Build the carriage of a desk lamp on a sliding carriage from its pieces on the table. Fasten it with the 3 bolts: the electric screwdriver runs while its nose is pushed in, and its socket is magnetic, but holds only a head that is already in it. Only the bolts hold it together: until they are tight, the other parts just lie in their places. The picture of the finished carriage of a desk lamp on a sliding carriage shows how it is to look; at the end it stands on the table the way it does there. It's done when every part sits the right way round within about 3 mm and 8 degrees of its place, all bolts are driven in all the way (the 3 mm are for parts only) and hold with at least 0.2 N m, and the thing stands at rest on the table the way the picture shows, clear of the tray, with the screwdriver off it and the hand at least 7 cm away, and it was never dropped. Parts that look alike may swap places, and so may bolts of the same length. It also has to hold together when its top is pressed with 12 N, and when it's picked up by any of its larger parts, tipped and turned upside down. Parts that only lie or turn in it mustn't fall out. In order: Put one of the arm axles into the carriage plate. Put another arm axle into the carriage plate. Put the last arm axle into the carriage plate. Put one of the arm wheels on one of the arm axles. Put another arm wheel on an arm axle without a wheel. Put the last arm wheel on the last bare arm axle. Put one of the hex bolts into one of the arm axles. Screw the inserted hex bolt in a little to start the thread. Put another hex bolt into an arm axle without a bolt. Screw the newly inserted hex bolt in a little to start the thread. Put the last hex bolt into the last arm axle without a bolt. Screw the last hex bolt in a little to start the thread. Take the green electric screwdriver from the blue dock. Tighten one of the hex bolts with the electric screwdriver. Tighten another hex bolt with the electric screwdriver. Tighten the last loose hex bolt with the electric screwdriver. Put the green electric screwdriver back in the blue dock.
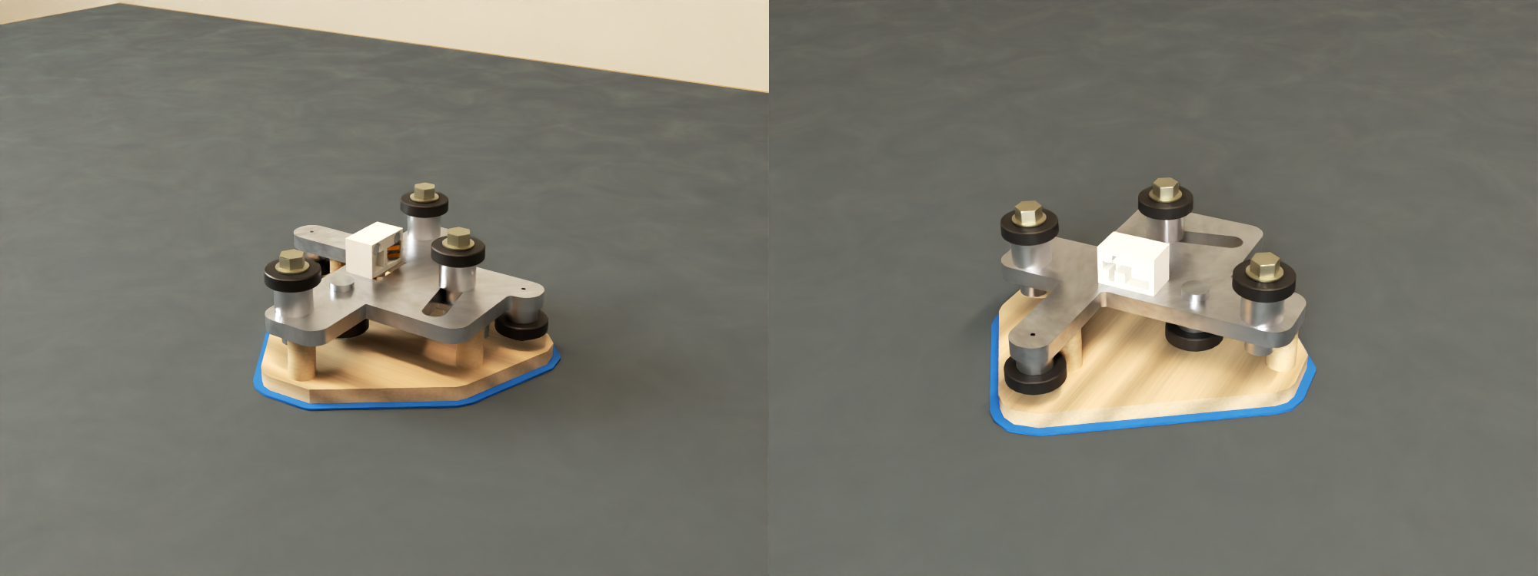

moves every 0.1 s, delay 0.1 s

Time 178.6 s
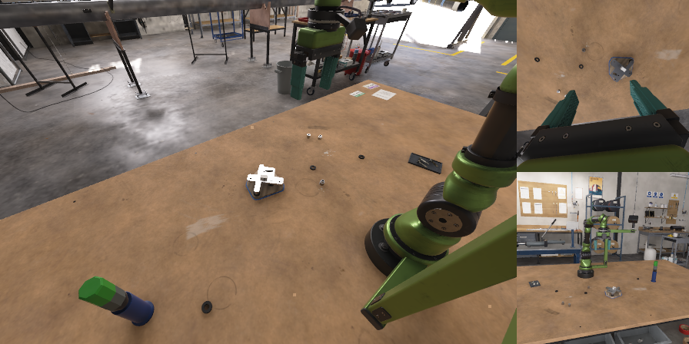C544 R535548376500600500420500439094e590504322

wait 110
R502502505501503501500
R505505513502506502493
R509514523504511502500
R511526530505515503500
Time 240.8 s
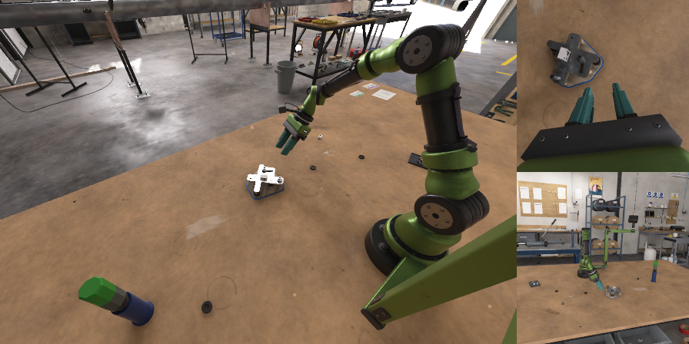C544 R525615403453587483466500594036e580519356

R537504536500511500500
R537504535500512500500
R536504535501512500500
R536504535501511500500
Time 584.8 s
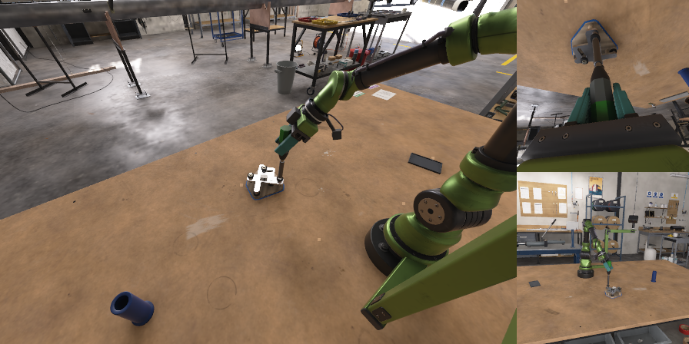C544 R517588370443582505491500400037e596503318

R500503500
R500504500
R500504500
hold
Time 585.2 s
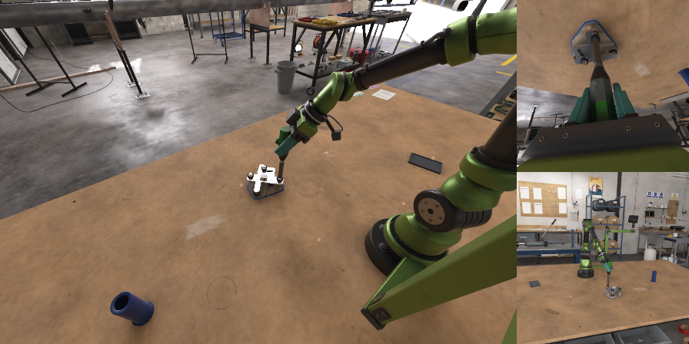C544 R517588370444583505491500400037e595503318

hold
R500503500
hold
R500503500
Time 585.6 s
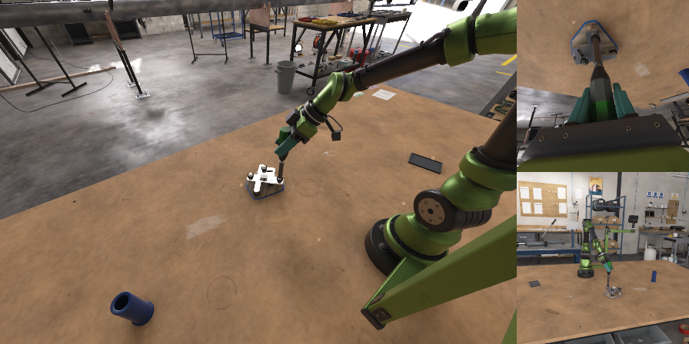C544 R517589370444583505491500400037e595503318

hold
R501503500
hold
R501503500
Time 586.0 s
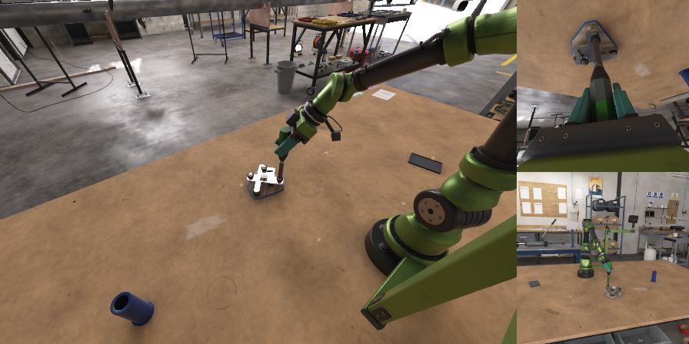C544 R517589370444583505491500400037e595503318

R500503500
R500504500
hold
hold
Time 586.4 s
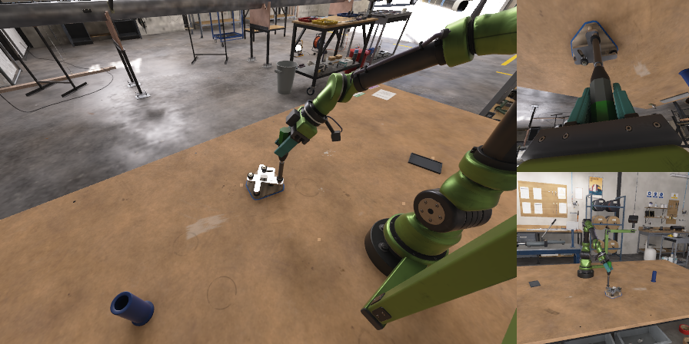C544 R517589370444583505491500400037e595503319

hold
hold
R500503500
hold
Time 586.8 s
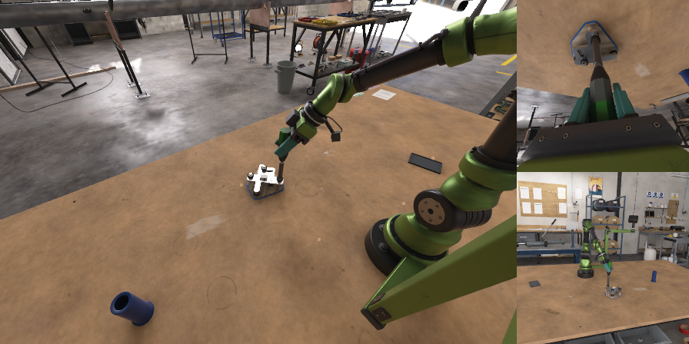C544 R517589370444583505491500400037e595503319

R500503500
hold
R501503500
hold
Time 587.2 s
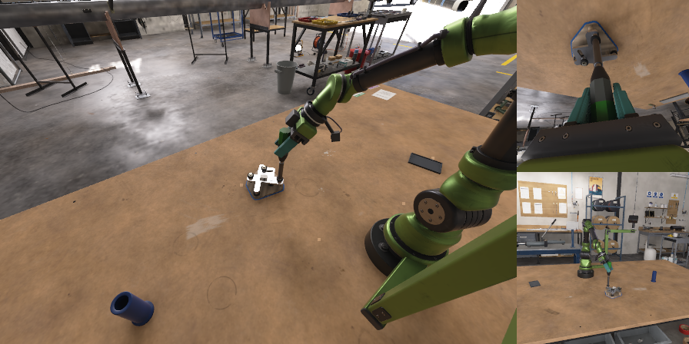C544 R517589371444583505491500400038e595503319

R500504500
hold
hold
hold
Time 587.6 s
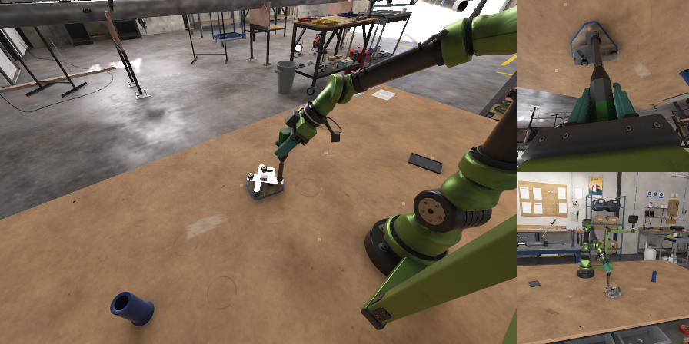C544 R517590371444583505491500400038e595503319

R501504500
hold
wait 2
R500504500
hold
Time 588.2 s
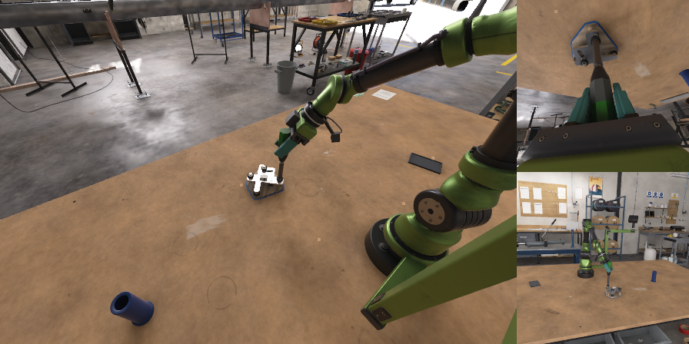C544 R517590371444583505491500400038e595503319

hold
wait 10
R501502499
R501499499
R501495500
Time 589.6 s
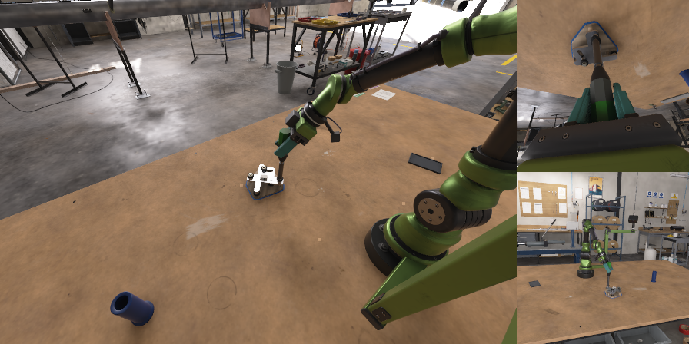C544 R517590370444583505491500400038e595503319

R500493500
R500492500
hold
hold
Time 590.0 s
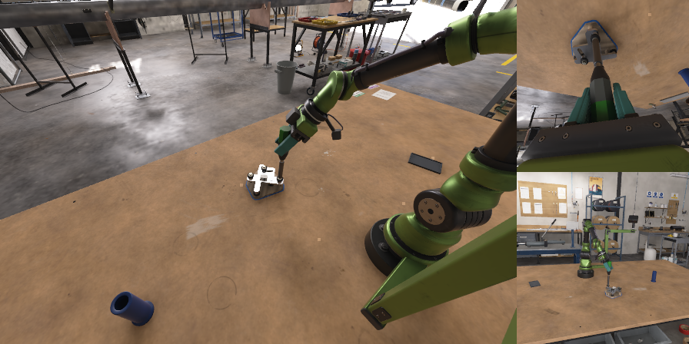C544 R517587370444583505491500400037e596503317

hold
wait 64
R500498500
R496490496
R491481490500499500500
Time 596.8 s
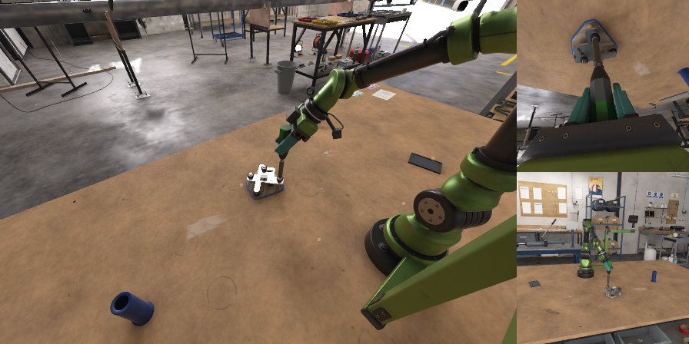C544 R517586370444583505491500400037e596503317

R480480477500496500500
R470485466500494500500
R465491459500493500500
R463494458500493500500
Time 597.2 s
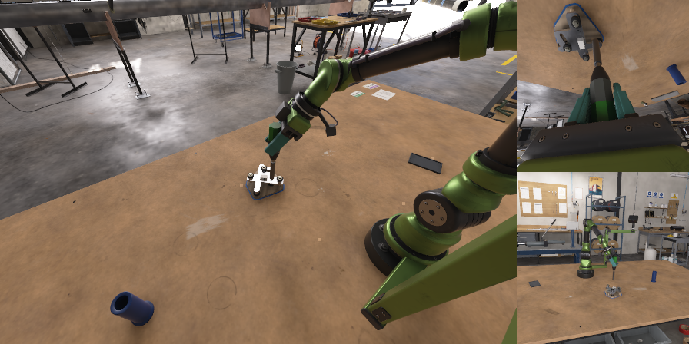C544 R507579359444583502497500400037e596502313

R463495458499493500500
R463495458499493500500
R463494458500493501500
R463494458500493501500
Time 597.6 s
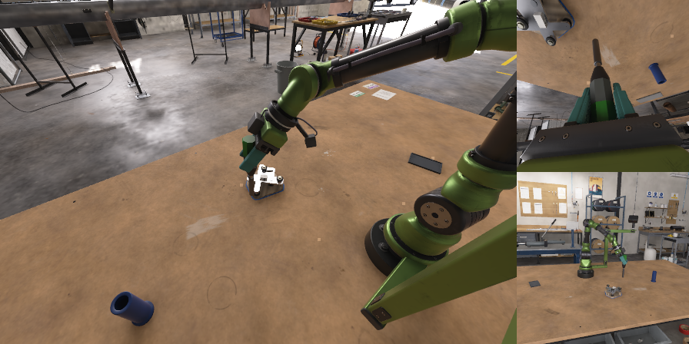C544 R491578340445583495508499400037e593503317

R463495458500493500500
R463495458500493500500
R463494458499493500500
R463493459499493500500
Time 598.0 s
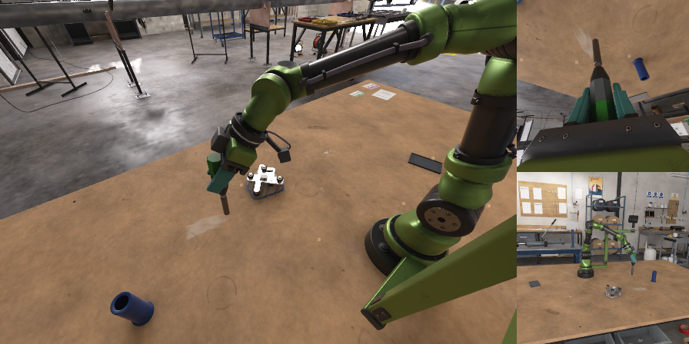C544 R476576322446583490518500402037e583505325

R463494460500493501500
R463494459500493501500
R464495459500493500500
R464495459500493500500
